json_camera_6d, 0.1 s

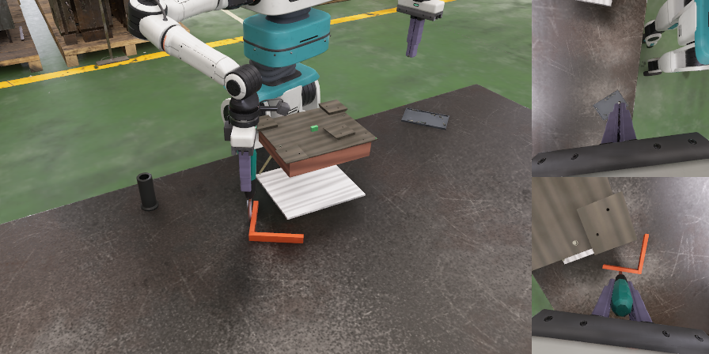R -46 11 1120, 0 80 60, -6 59 -80, 27. L 460 -394 1476, 0 80 59, -67 -44 60, 2. Base. Camera 802, 0 -81 -59
{"right": {"position": [-0.046, 0.011, 1.120], "rotation": [0.998, 0.038, -0.053, -0.065, 0.595, -0.801], "gripper": 0.027}, "left": {"position": [0.460, -0.394, 1.476], "rotation": [-0.740, 0.402, -0.539, -0.673, -0.437, 0.597], "gripper": 0.002}, "base": [0.000, 0.000, 0.000]}

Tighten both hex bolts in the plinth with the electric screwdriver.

{"right": {"position": [-0.046, 0.010, 1.119], "rotation": [0.998, 0.035, -0.054, -0.065, 0.594, -0.802], "gripper": 0.017}, "left": {"position": [0.460, -0.395, 1.476], "rotation": [-0.740, 0.402, -0.539, -0.673, -0.437, 0.597], "gripper": 0.000}, "base": [0.000, 0.000, 0.000]}
